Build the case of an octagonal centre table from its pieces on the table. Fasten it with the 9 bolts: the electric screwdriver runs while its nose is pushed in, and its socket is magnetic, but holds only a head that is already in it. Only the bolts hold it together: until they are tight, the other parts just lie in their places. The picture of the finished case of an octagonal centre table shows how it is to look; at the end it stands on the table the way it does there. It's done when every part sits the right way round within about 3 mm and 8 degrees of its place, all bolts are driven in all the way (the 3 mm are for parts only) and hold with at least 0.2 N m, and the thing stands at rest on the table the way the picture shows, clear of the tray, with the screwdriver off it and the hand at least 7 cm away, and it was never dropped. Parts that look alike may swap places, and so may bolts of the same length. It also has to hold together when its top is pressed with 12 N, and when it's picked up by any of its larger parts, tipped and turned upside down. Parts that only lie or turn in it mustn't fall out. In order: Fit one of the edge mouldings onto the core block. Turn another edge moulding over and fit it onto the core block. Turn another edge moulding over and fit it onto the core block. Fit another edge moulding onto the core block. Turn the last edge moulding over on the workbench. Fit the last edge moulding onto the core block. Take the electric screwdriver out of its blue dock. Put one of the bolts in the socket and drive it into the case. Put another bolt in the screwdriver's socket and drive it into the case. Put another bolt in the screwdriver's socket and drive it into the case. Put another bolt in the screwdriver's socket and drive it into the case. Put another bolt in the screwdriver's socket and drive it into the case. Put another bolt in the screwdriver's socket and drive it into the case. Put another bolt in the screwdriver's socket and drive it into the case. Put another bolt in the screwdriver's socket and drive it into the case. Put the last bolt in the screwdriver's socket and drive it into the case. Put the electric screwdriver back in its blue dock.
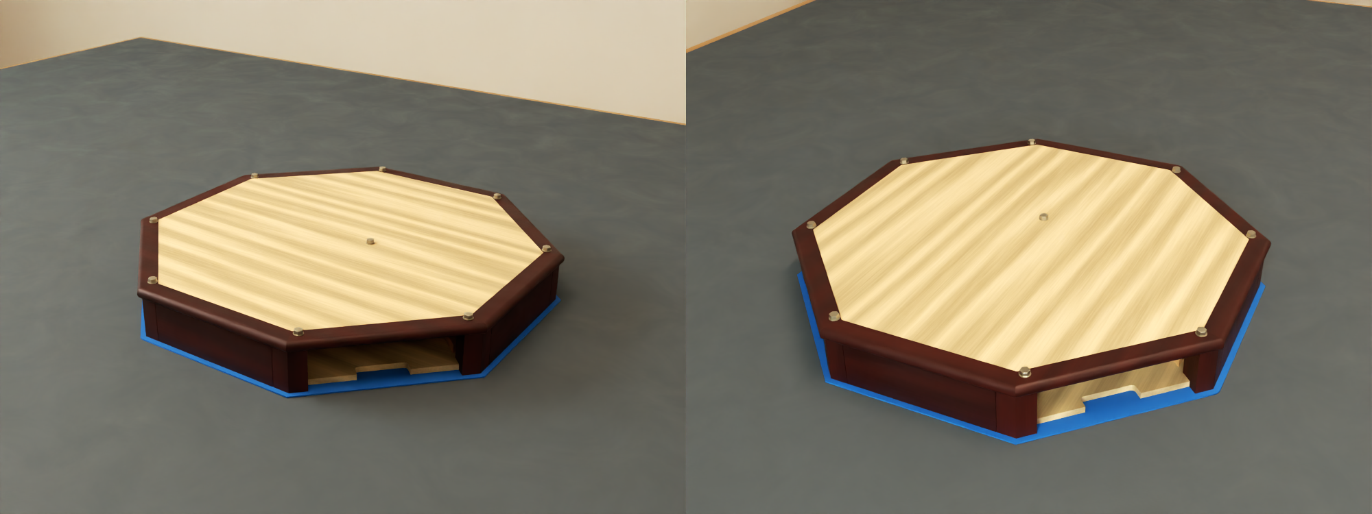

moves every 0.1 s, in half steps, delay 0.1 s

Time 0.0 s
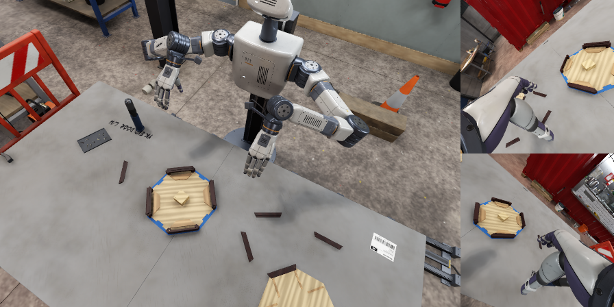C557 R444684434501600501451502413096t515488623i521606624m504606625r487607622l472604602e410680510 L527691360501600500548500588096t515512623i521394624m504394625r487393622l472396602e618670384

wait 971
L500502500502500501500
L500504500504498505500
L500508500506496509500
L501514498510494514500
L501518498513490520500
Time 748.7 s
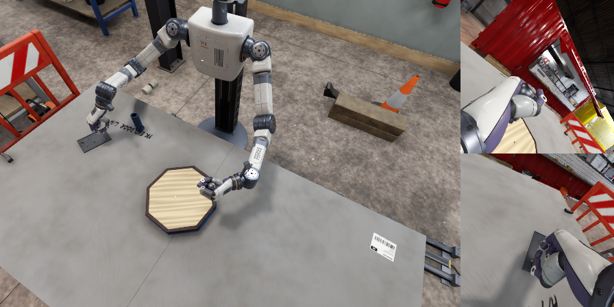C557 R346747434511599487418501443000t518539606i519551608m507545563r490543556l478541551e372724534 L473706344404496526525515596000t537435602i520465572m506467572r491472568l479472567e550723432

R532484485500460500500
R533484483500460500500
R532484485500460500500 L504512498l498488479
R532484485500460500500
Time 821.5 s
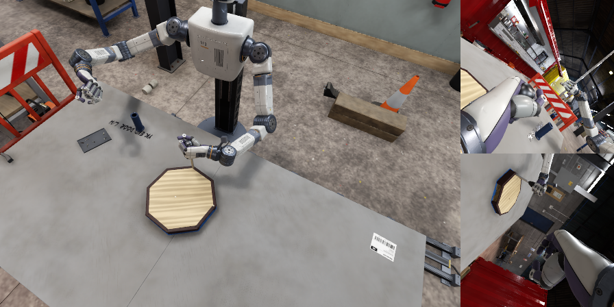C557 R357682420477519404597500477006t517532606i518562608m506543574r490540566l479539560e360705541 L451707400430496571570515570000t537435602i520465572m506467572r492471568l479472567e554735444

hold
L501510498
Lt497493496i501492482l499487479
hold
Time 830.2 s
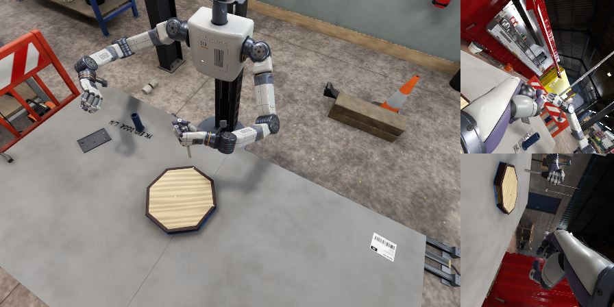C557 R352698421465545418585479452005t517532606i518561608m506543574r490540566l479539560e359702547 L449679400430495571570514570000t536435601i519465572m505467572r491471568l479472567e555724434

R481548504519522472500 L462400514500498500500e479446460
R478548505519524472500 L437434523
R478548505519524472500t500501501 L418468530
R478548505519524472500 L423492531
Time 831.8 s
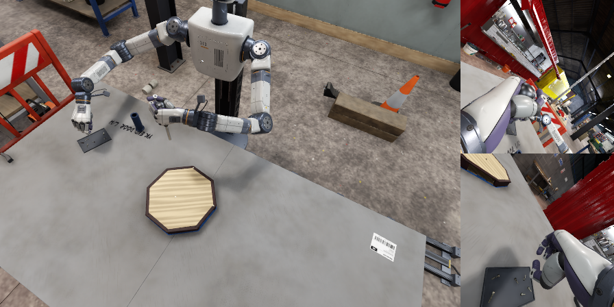C557 R335739426489596475515477404004t517533606i518561608m506543574r490540566l479539560e359704538 L430659407429494570569515571000t537435602i520465572m506467572r491471568l479472567e542713426

R478552505519524472500
R475548505519524472500
R472550506519522472500
R471552505518522476500 Li502492482
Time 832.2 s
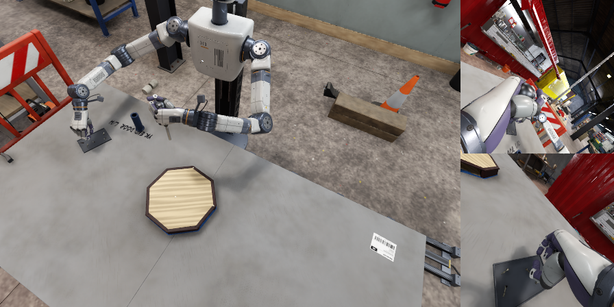C557 R331749427505599488496488401004t517533606i518561608m506543574r490540566l479539560e361706531 L430659407429494570569515571000t537435602i520465572m506467572r491471568l479472567e542713426

R472556506517520478500
R482552505512514486500
R491544503505506492500
R499528502
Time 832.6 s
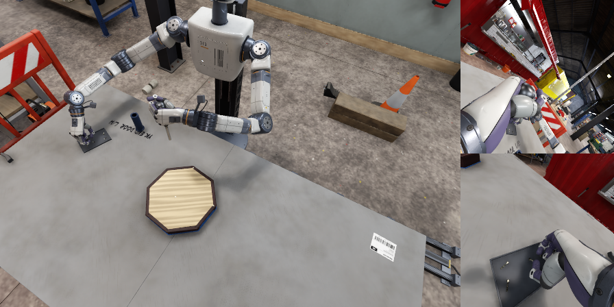C557 R326760428520598497482501402004t517533606i518561608m506543574r490540566l479539560e364707522 L430659407429494570569514571000t537435602i520465572m506467572r491471568l479472567e542713426

R500512500
hold
Ll498488478
hold
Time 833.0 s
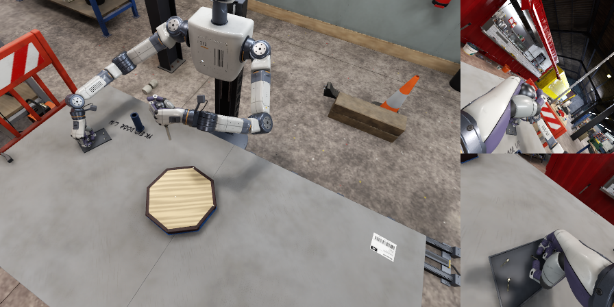C557 R326763428521598498482502402004t517533606i518561608m506543574r490540566l479539560e365708520 L430659407429494570569515571000t537435602i520465572m506467572r491471568l479472567e542713426

hold
Lt497493496
hold
hold
hold
Ll499487479
hold
hold
hold
hold
hold
Ll499487478
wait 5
R502502501 Lt497493495r499487487
R503506499500498500500
R502508501
R500508500
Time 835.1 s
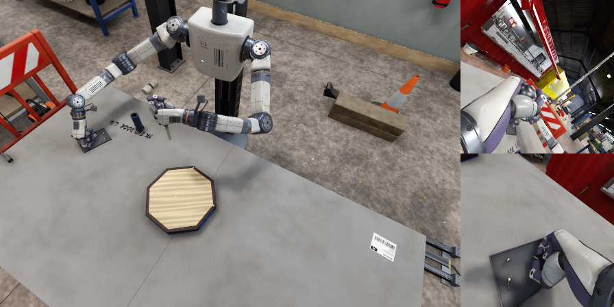C557 R326764428521598498482502402004t517533606i518561608m506543574r490540566l479539560e365708520 L430659407429494570569515571000t536434601i520465572m506467572r492471568l479472567e542713426

hold
hold
Rt500500501 Lt498494497i501492483
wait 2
Ll499487479
hold
Rt500499501
Rt500500501i500499500
R502506501t500504500i500495500 Li502492483
hold
Ri501495500
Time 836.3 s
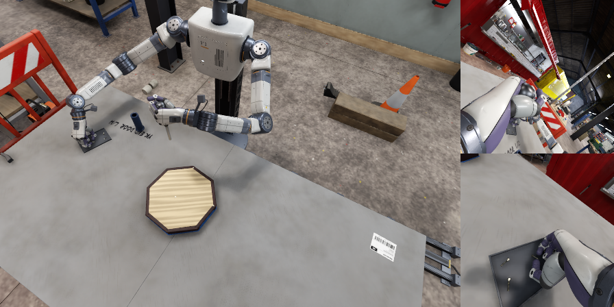C557 R326764428521598498482502402002t518534606i518559608m506543574r490540566l479539560e365708520 L430659407429494570569515571000t537435602i519465572m506467572r492471568l479472567e542713426

Ri501496500
Ri501496500
Rt500502501i500496501 Ll498488479
Rt500502501 Lr498487487
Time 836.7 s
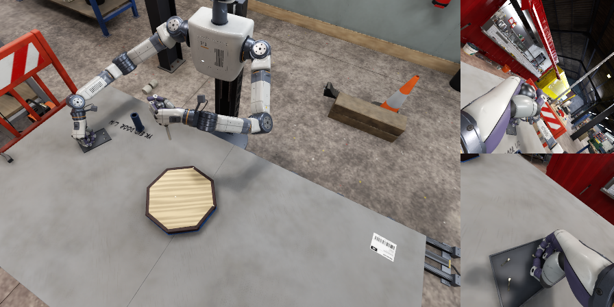C557 R326764428521598498482502402000t518538606i519553607m506543574r490540566l479539560e365708520 L430659407429494570569515571000t537435602i519465572m506467572r492471568l479472567e542713426

Rt500503500i500499500
Rt500500499i500499499
Rt500503498i501496497m500500497r500500497l500500498
R500502500l501500497e496494502 Ll499487479
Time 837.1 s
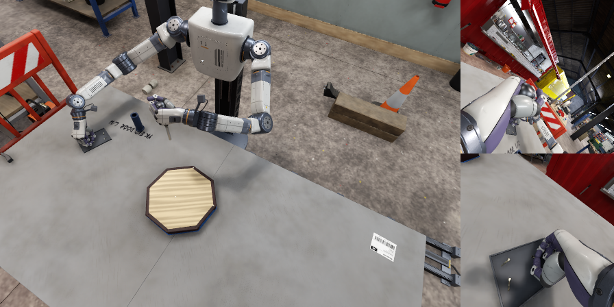C557 R326764428521598498482502402000t518539606i519552608m506543574r490540566l479539560e365708520 L430659407429494570569515571000t537435602i519465572m506467572r491471568l479472567e542713426

R500496500m500500497r500500497 Lt497494496
R500490500m500500497r500500497l501501497
R500482500m500500497r500500497
R502482501m500500497r500500497l500500498 Lt497494497
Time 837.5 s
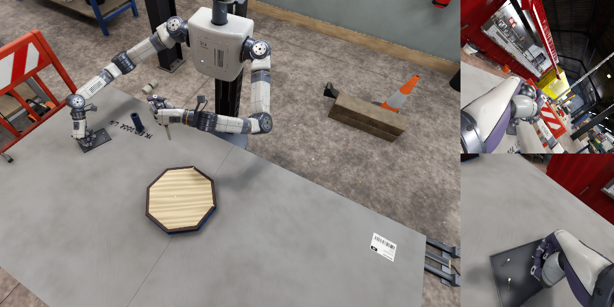C557 R326764428521598498482502402000t518539606i520551608m506544570r490540562l479539556e364707521 L430659407429494570569514571000t536435601i519465572m506467572r491471568l479472567e542713425

R502488501m500500497r500500497l500500498
Rm500500497l500500498
Rm500500497r500501497l500501498
Rm500500497l500501498
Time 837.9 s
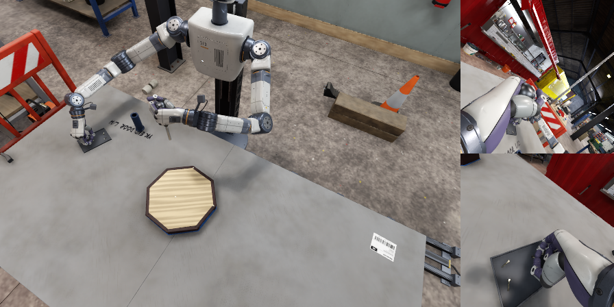C557 R326761428521598498482502402000t518539606i520551608m507544566r490540559l479540553e364707521 L430659407429494570569515571000t536435602i519465572m506467572r491471568l479472567e542713425

Rm500501498 Li503492482
Rm500501498r499501499l500501499
R500500500
Rr499502499
hold
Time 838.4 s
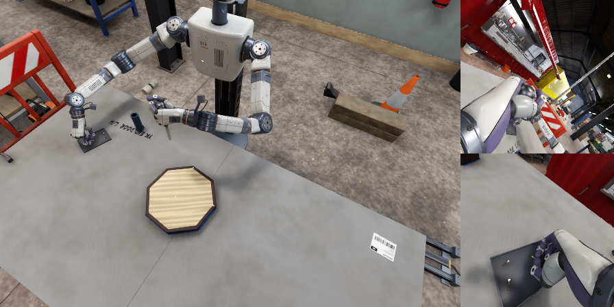C557 R326761428521598498482502402000t518539606i520551608m507545563r490542556l478542551e364707521 L430659407429494570569515571000t536435602i520465572m506467572r491471568l479472567e542713425

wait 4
Lt498494496
hold
hold
Li502492482
hold
R502496501
R510482499498500492500t501503499
R520466499497500483500
R534452496494500472500
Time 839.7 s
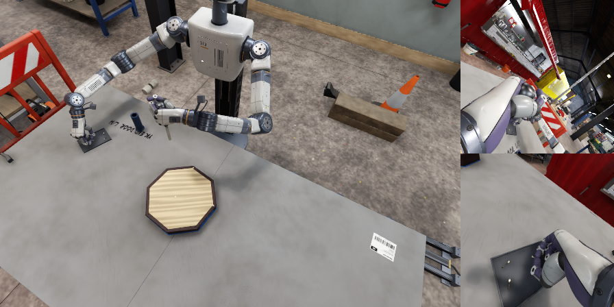C557 R327760428523597498482502402000t518539606i520551608m507545563r490543556l478542551e363707522 L430659407429494570569514571000t537435601i520465572m506467572r491471568l479472567e542713425

R545446494494500465500
R552446491493500460500
R553452489493500460500
R558460488494500458500 Lm499489484
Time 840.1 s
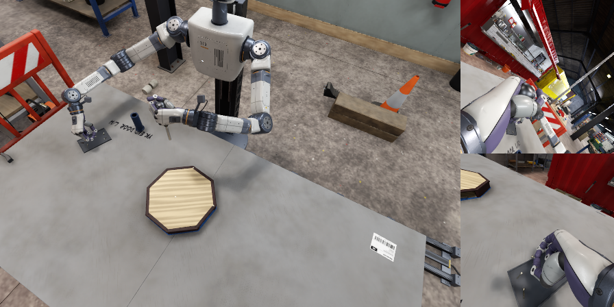C557 R336750427543590494483502402000t518539606i520551608m507545563r490543556l478542551e363706522 L430659407429494570569515571000t537435601i520465572m506467572r491471568l479472567e542713425

R563466488493500460500
R567470489493500460500
R570472488493500460500
R570472488493498460500e510520507
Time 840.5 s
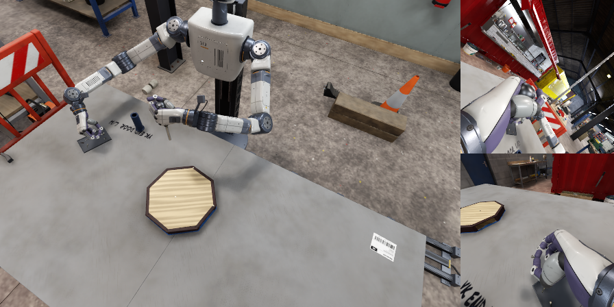C557 R348743424566575490483502402000t518539606i520551608m507545563r490543556l478542551e364709522 L430659407429494570569514571000t537435601i520465572m505467572r491471568l479472567e542713425

R570470488491498458500 Lm500489484
R568470487493500460500
R569470486493500460500
R569470486493500460500 Ll499487478
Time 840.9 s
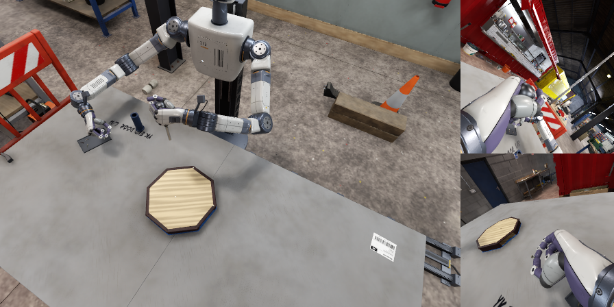C557 R363736422583554487484501401000t518539606i520551608m507545563r490543556l478542551e366713524 L430659407429494570569515571000t537435601i520465572m505467572r491471568l479472567e542713426

R570470488492500457500
R570470491492500457500
R570470491493500460500
R570472488493500460500
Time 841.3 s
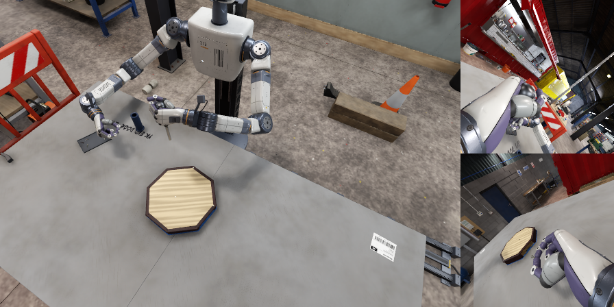C557 R377729419595527485484501401000t518539606i520551608m507545563r490543556l478542551e371721525 L430659407429494570569514571000t537435601i520465572m505467572r491471568l479472567e542713426

R570474488493500460500e531538504
R571476489493500460500
R569474490492500461500
R561478490493500467500
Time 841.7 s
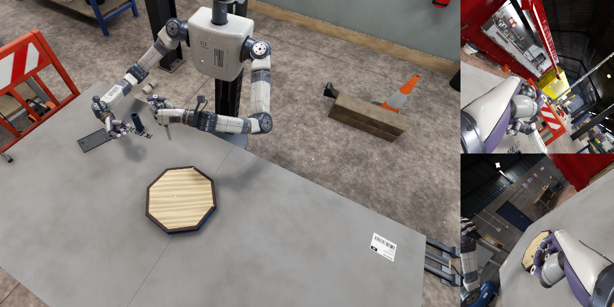C557 R391723417599500484484501401000t518539606i520551607m507545563r490543556l478542551e377728526 L430659407429494570569515571000t537435601i520465572m505467572r491471568l479472567e542713426

R548484493496500473500 Lm500489484
R527490496498500484500 Lt497494497
Rt500504498i500495497 Li501492483
Ll499487479
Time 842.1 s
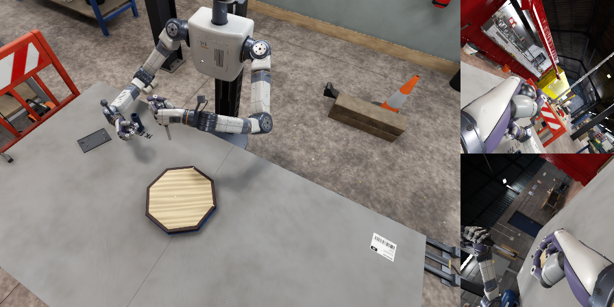C557 R401719415597481485485501401000t518539606i520551607m507545563r490543556l478542551e383734525 L430659407429494570569515571000t537435602i520465572m505467572r491471568l479472567e542713426

Ri501496498
hold
hold
hold
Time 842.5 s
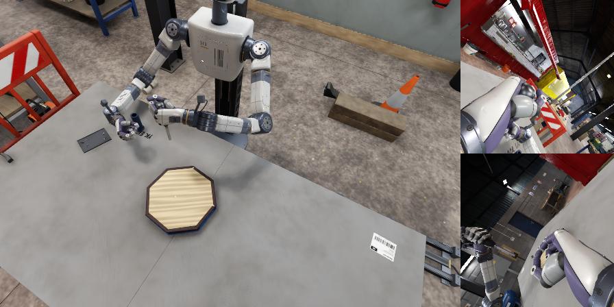C557 R401719415597481485485501401000t518539606i519551608m507545563r490543556l478542551e383735525 L430659407429494570569515571000t536435602i519465572m505467572r491471568l479472567e542713426

Li502492483
Lr499487487
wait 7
Rt501504498
Lm501489484
Li503492482
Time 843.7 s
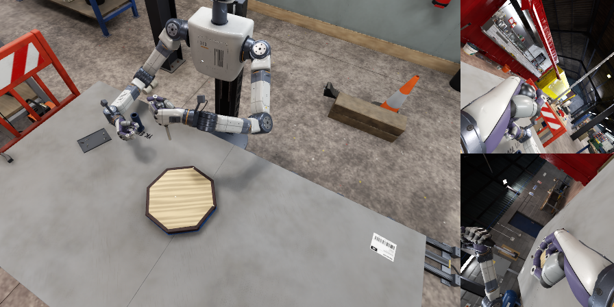C557 R401719415597481485485501401000t518539606i520551608m507545563r490543556l478542551e383734525 L430659407429494570569515571000t536435602i519465572m505467572r492471568l479472567e542713426

hold
hold
Lm500489484
Lr498487488
hold
hold
hold
Ll498488479
Lm499489484
hold
hold
Li502492482
hold
Ll499487479
hold
Lr499487487
Lm500489484
hold
hold
Lt498493496
Lr498487487
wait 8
L492490504t497493495
L482476510
L462462518
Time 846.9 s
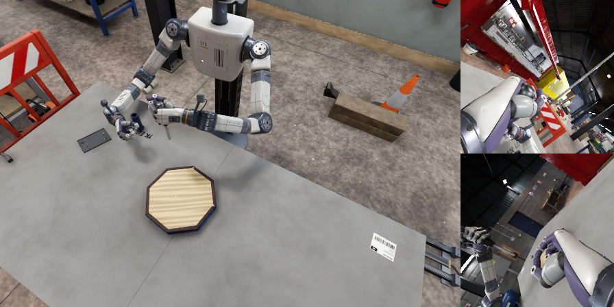C557 R401719415597481485485501401000t518539606i520551608m507545563r490543556l478542551e383734525 L429658408429494570569514571000t537435602i520465572m505467572r491471568l479472567e542713425

L441454528e462460482
L422464539
L409478543t497494497
L404492547
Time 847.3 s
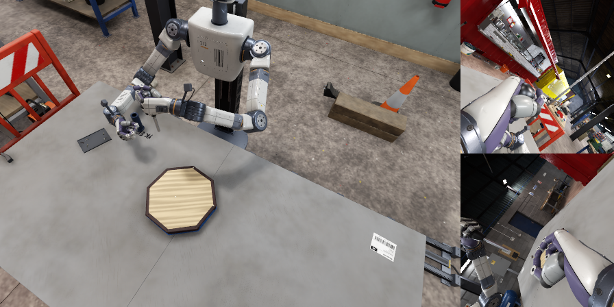C557 R401719415597481485485501401000t518539606i520551608m507545563r490543556l478542551e383735525 L417651413429494571569515570000t536434601i520465572m505467572r491471568l479472567e534707423

L403496549498500499500e433476504
L403498549
L407498547
L422498539
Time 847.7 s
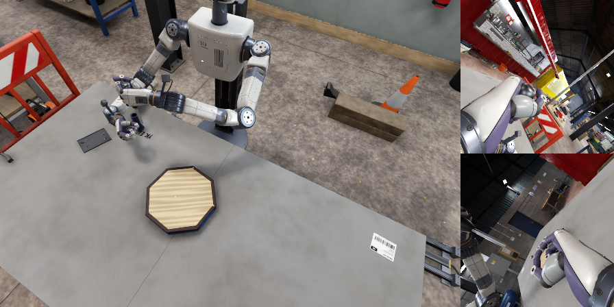C557 R401719415597481485485501401000t518539606i520551608m507545563r490543556l478542551e383735525 L398650423430494571570515570000t536435602i520465572m505467572r491471568l479472567e520703424

L440500530i502492483m501489484
L465498517
L486500507
hold
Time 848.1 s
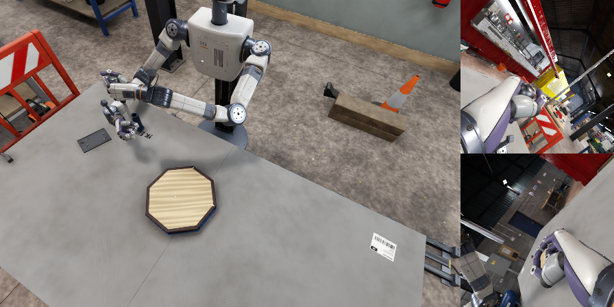C557 R401719415597481485485501401000t518539606i520551608m507545563r490543556l478542551e383735525 L387650428430494571570515570000t536435602i520465572m506466572r491471568l479472567e510700426

Lm500489484
L500498500
hold
hold
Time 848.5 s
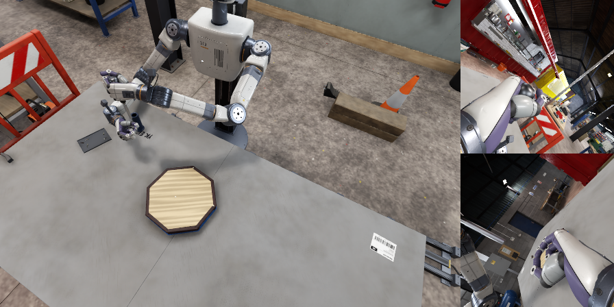C557 R401719415597481485485501401000t518539606i520551608m507545563r490543556l478542551e383735525 L387651428430494571570515570000t536435602i520465572m506467572r491471568l479472567e509700427

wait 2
Rt500504498
Lm499489484
hold
Ll499487478
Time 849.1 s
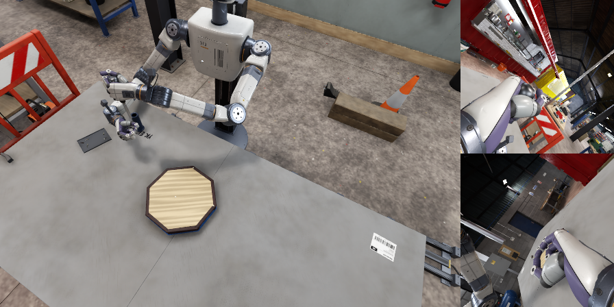C557 R401719415597481485485501401000t518539606i520551608m507545563r490543556l478542551e383735525 L387650428430494571569515570000t537435602i520465572m506466572r491471568l479472567e509700427

Lt498494497
Lr499487488
hold
hold
hold
hold
Lm500489484
hold
hold
Lt497493496l499487479
hold
hold
hold
hold
Lt497493495
Lr498487487
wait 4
Lt498494497
hold
hold
Lm501489484
Li502492482
hold
hold
hold
Lm500489485
Ri501495497 Lt497494496
hold
hold
Ll498488479
Lm499489484
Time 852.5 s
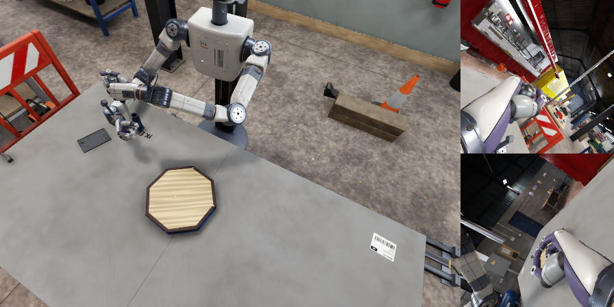C557 R401719415597481485485501401000t518538606i520551608m507545563r490543556l478542551e383735525 L387650428430494571569515570000t536435601i520465572m506466572r491471568l479472567e509700427

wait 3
Ll499487479
Rt501504498
hold
Lm500489484l499487479
hold
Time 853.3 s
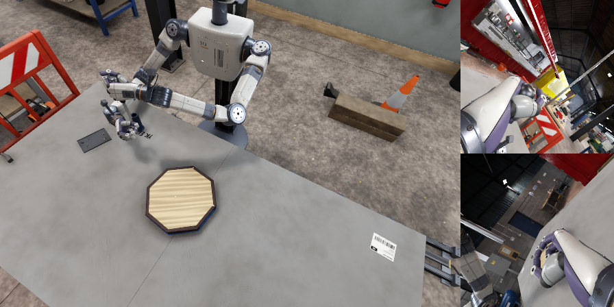C557 R401719415597481485485501401000t518538606i520551608m507545563r490543556l478542551e383735525 L387650428430494571569515570000t536435601i520465572m505466572r491471568l479472567e509700427

hold
hold
Lt497495497r499487488
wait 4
Ri500496497
hold
hold
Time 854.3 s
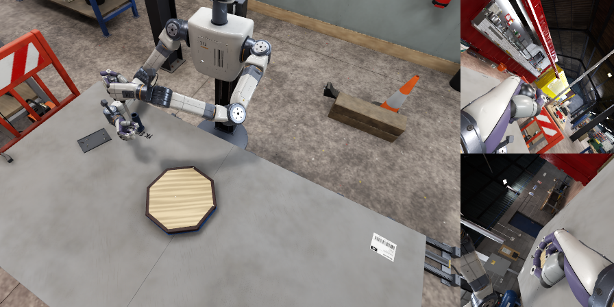C557 R401719415597481485485501401000t518538606i520551608m507545563r490543556l478542551e383735525 L387650428430494571569515570000t536435601i520465572m505466572r492471568l479472567e509700427

hold
Lt498494497
hold
Lr498487487
hold
hold
Lm501489484
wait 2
Lm500489484
hold
L502502501
R501500498500490500500 L503516502498506499500
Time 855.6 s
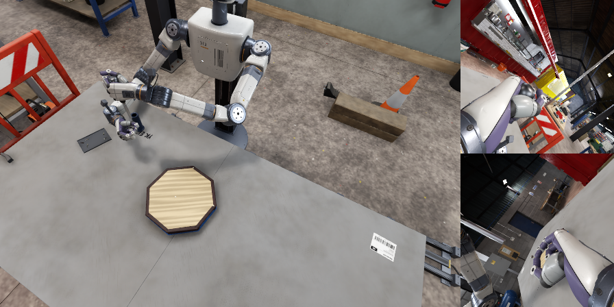C557 R401719415597481485485501401000t518538606i519551608m507545563r490543556l478542551e383735525 L387650428430494571569515570000t537435602i520465572m506466572r491471568l479472567e509700427

R501500498498480499500 L507534504499512497500
R501500498498472499500 L509554504499520497500
R501502498500472500500 L511564505498524499500i502492483
R501500498500480500500 L510558507498524499500e493528517
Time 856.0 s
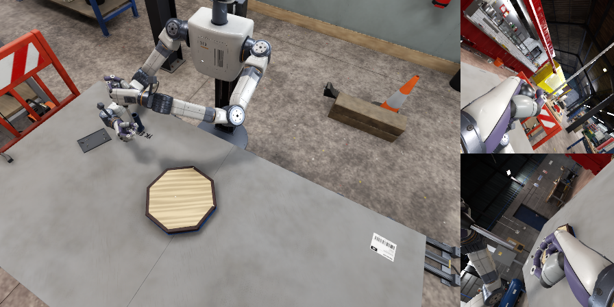C557 R401719415598480498498500400000t518538606i519551608m507545563r490543556l478542551e383732520 L389658429436495577576514564000t537435602i520465572m506466572r491471568l479472567e508705429

L507542507498518499500e501508506
L506522506498510499500
L503508502m499489484e504496498
hold
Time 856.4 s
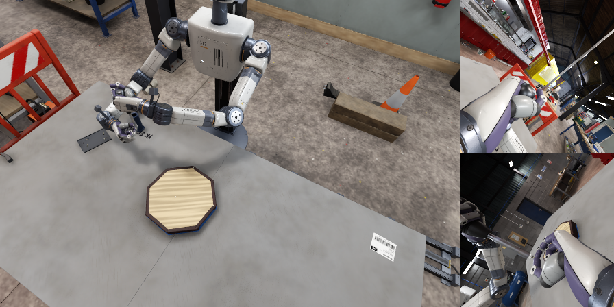C557 R401719415598480504504500400000t518538606i519551608m507545563r490543556l478542551e383730515 L390666431445495583582514555000t537435602i520465572m506466572r491471568l479472567e508709431

hold
hold
Lm500489484
hold
hold
hold
hold
hold
Lr499487488
Ll498488479
hold
Lr498487488
hold
Lt497493496
Ll499487479
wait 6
Rt500504498
hold
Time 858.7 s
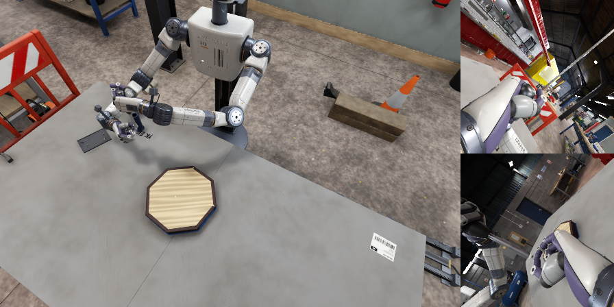C557 R401719415598480504504500400000t518538606i519551608m507545563r490543556l478542551e383730515 L390666430445495583582514555000t536435602i520465572m505466572r491471568l479472567e508708431

hold
hold
hold
Lr499487487
hold
hold
hold
hold
Lt498494496
hold
hold
Li502492482
Lm501489484
hold
Ll499487478
Ll500487478
Lm500489484r498487488l499487478
hold
hold
hold
hold
Lm499489484l499487479
Lt497494497
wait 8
Ll498488479
hold
Lm500489483
hold
hold
R503496499 Ll499487479
R507494500
R507494500500498500500
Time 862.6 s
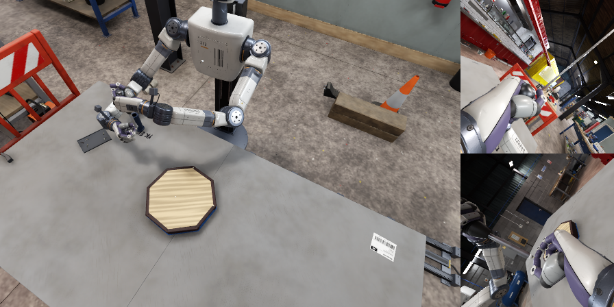C557 R401719415598480504504500400000t518538606i519551608m507545563r490543556l478542551e383730515 L390666430445495583582514555000t536435602i520465572m505467571r491471568l479472567e508708431

R504496501 Ll499487479
R501496498 Lm500489484
R501496498
hold
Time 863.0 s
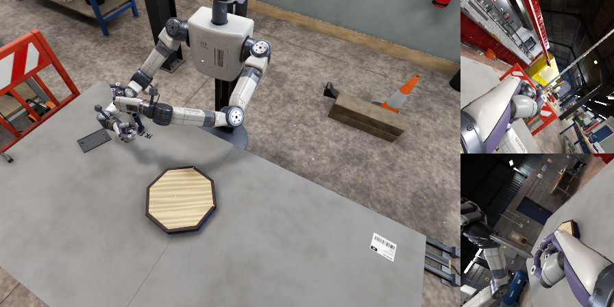C557 R402718415598480505505500400000t518538606i519551608m507545563r490543556l478542551e383730515 L390666430445495583582514555000t536435602i520465572m505467571r491471568l479472567e508708431

R503498499
hold
R503498502
R499498504 Lr499487487
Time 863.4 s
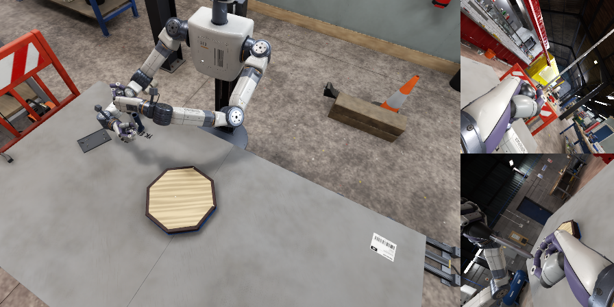C557 R402718415598480505505500400000t518538606i519551608m507545563r490543556l478542551e383730514 L390666430445495583582514555000t536435602i520465572m505467572r491471568l479472567e508708431

R497496505
R494496501
R497498498
R499498494500498500500 Lt498494496i502492483
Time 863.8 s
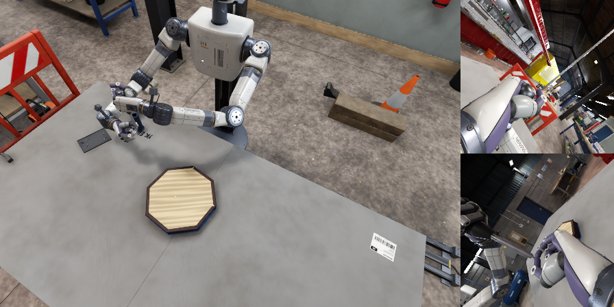C557 R402717416598480505505500400000t518539606i519551608m507545563r490543556l478542551e383730515 L390666430445495583582514555000t536435602i520465572m506467571r492471568l479472567e508708431

R502500497500494500500
R504500498500490500500
R506500499500490500500
R504500501499490502500
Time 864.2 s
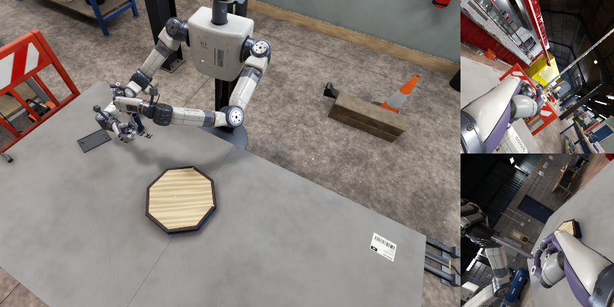C557 R402717415598480509509500400000t518538606i519551608m507545563r490543556l478542551e383729512 L390666430445495583582514555000t537435602i520465572m506467572r492471567l479472567e508708431

R502500504499492502500 Lr498487488
R498498506500500500500
R496500507500508500500
R493500503500514500500e492508531
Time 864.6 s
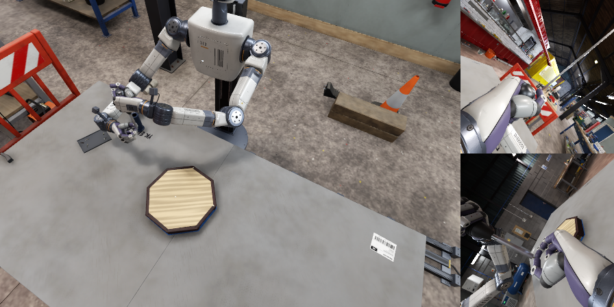C557 R402717415597481513513500401000t518538606i519551608m507545563r490543556l478542551e383728510 L390666430445495583582514555000t537435602i520465572m506467572r491471568l479472567e508708431

R494498498500518500500
R498500496500518500500
R502498497500518500500
R504498498 L502498501498500499500
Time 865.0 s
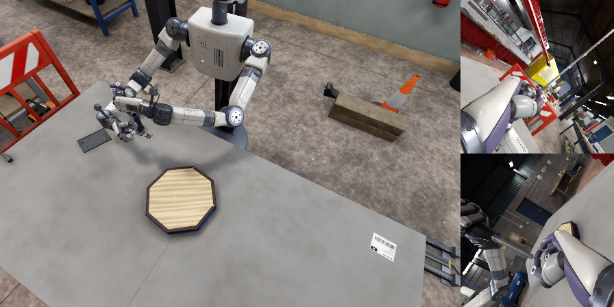C557 R401717415598481502503500400000t518538606i519551608m507545563r490543556l478542551e382730516 L390666430445495583582514555000t537435602i520465572m506467572r491471568l479472567e508708431

R504498501
R503500499500494500500 Lt497495497
R502500501500486500500
R500502500500486500500
